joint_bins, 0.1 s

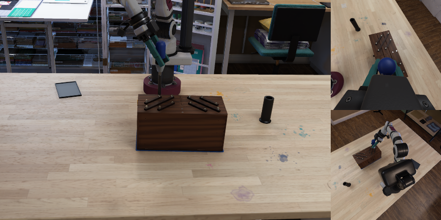R joints 27 12 100 13 86 -129, 386 -36 298, 25 52 -82, 90 -43 0, 35. Camera 1669 -161 808, -87 9 -48, 8 100 4

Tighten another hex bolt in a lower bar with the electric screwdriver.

128 128 129 129 127 128 79
